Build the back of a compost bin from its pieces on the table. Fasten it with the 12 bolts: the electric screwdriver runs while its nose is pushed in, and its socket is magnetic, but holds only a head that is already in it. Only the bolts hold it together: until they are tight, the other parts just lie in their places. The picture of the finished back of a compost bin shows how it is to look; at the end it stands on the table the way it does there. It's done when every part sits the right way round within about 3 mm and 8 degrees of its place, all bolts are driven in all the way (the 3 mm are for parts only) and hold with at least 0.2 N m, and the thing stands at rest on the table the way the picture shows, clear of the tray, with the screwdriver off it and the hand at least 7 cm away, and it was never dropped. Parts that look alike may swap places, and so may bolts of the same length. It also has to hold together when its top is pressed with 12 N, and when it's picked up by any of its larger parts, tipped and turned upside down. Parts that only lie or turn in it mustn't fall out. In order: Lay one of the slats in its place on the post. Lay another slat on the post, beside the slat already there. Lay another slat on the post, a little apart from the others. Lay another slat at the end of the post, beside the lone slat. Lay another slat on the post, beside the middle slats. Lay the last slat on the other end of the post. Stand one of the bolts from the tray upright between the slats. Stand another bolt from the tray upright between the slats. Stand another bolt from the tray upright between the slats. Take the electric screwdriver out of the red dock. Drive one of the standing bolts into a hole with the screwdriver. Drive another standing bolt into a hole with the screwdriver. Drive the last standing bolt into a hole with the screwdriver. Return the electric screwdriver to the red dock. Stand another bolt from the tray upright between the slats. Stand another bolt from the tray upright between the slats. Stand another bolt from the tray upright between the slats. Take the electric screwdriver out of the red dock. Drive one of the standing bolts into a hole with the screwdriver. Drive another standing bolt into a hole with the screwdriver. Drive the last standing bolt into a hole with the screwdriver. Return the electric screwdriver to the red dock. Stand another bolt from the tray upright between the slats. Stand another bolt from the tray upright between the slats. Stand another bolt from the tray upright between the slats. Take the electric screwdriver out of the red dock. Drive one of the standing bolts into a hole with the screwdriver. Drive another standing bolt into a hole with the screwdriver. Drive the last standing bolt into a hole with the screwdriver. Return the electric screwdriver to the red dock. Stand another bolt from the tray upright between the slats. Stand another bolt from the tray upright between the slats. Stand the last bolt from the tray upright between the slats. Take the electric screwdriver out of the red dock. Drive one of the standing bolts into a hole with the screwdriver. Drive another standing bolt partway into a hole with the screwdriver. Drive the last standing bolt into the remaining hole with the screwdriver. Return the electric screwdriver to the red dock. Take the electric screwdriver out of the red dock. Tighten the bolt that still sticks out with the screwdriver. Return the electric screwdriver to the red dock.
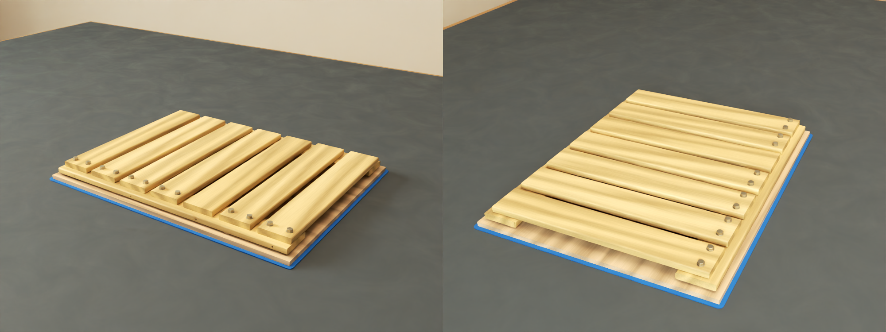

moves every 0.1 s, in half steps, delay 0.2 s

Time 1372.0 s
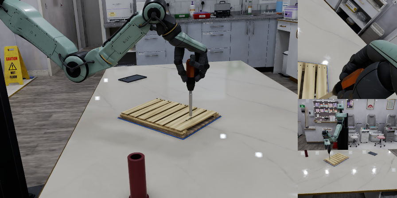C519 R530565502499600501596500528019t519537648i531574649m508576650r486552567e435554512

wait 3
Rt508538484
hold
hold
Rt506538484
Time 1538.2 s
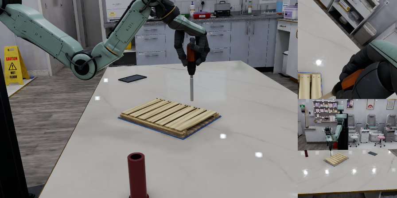C519 R530552504502600497598498521020t521536648i531573650m509576650r486552567e439553512

R465482408500506500500
R463484408500506500500
R461484409500506500500
R462486411500506500500
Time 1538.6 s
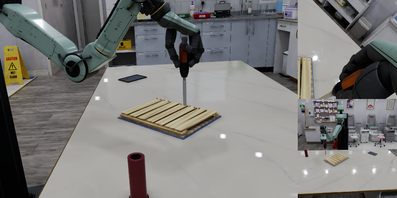C519 R521548483502600497599498516020t521536648i531573650m509576650r486552567e436551500

R461486409500506503500
R461486409500506503500
R461484409500506500500
R461484409499506498500
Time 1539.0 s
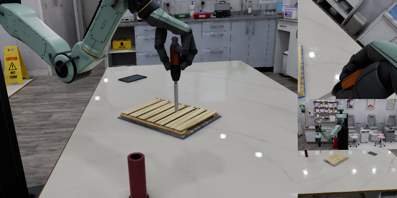C519 R513545463501600497599499512020t521536648i531573650m509576650r486552567e431548489

R461482409497506500500
R461482409498506501500
R462482411500506500500t502539483
R461484412500506500500
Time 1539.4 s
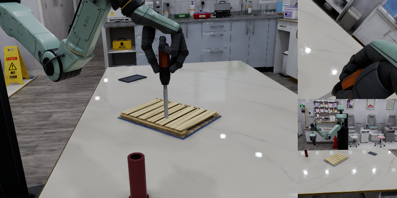C519 R504542442501600497600499507020t521536648i531573650m509576650r486552567e426542478

R462488413500506500500t502539484
R463490412500506500500
R463490412t504539484i496482493
R463496418497502500500
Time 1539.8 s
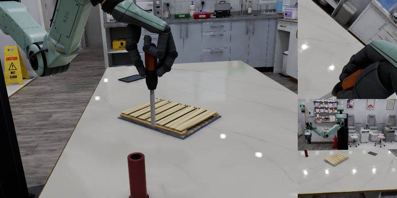C519 R495540422501600498600499503020t519536648i531572649m509576650r486552567e420535467

R467502427
R475504444
R484504462
R492502483
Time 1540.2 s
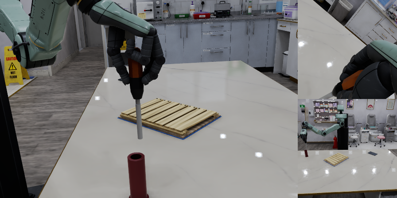C519 R488540405501600498600499502020t519536648i530573649m509576650r486552567e415527460

hold
hold
hold
hold
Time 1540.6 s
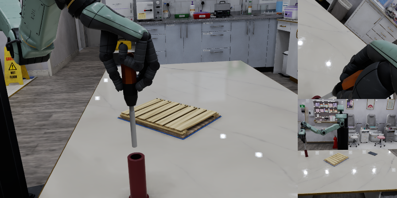C519 R486540401501600497600499502020t519536648i530573649m509576650r486552567e414527459

hold
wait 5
Ri498483493
hold
Rm498479490
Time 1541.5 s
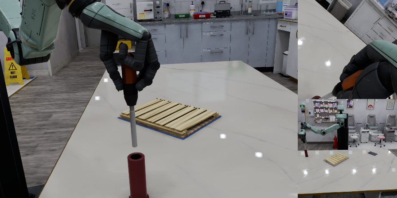C519 R486540401501600497600499502020t519536648i530573649m509576650r486552567e414527459

Ri497483493
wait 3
Rt505539483
hold
hold
R500504500
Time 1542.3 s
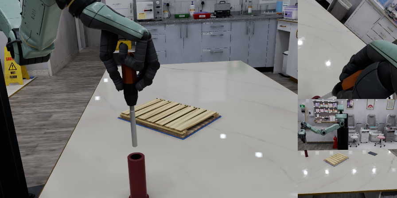C519 R486540401501600497600499502020t520536648i531572649m509576650r486552567e414527459

R500520500
R500534500499500498500
R499540498
R499540498
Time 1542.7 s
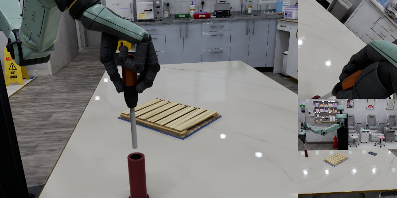C519 R486544401501600497600499502020t520536648i531573649m509576650r486552567e414530460

R499542498
R500542500
R500542500
R500542500
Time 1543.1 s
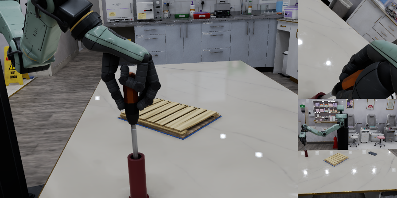C519 R486553401502600496600498502020t520536648i531573649m509576650r486552567e412535461

R500538500
R498536501
R500532500
R500522500
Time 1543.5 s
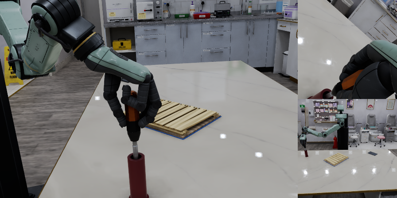C519 R486563401502600497600498502020t520536648i531573649m509576650r486552567e411539463

R500510503t504539484
hold
hold
hold
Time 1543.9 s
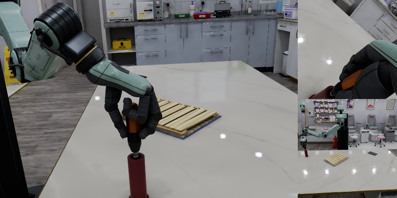C519 R486568401502600496600498502020t520536648i531573649m509576650r486552567e411541464

R500498500
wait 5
Rt503539484
hold
hold
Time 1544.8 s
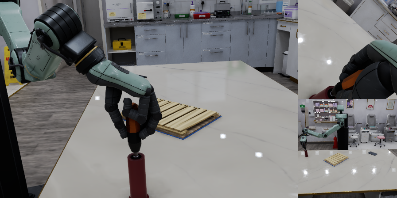C519 R486567401502600496600498502020t520536648i531573649m509576650r486552567e411541464

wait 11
R500504503i497483494
R500512503
R500514503
R498512501
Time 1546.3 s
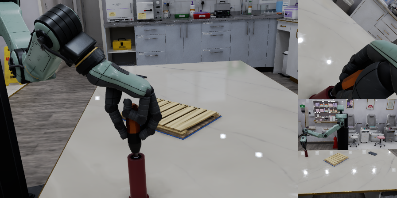C519 R486569401502600496600498502020t520536648i531573650m509576650r486552567e411542464

R497510502
R497508502
R500508500m498479489
R500508500
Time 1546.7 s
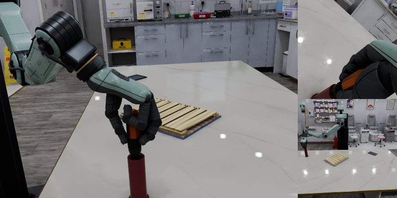C519 R486572401502600496600498502020t520536648i531573650m509576650r486552567e410543465

R500506500
Rm498479490
hold
hold
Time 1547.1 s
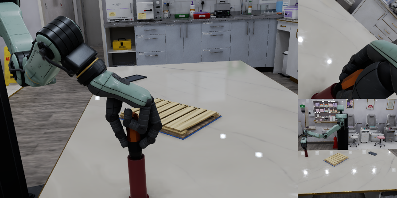C519 R486573401502600496600498502019t520536648i531573650m509576649r486552567e410543465

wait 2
R498500501t502535487i497485494m498481491
Rt501517496i499493498m499491497
Rt500499500i500500501m501500500
Ri500501500m501501500
hold
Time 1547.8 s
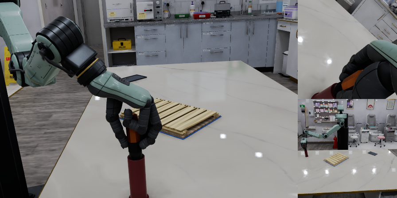C519 R486573401502600496600498502021t520535649i531573650m508577650r486552567e410544465

Rt500500499i500501499m500500499
Rt500499500i500502500m500501500
Rt500495500i500507500m500505500r500499502
Rt500492500i499512500m500510500r501497506
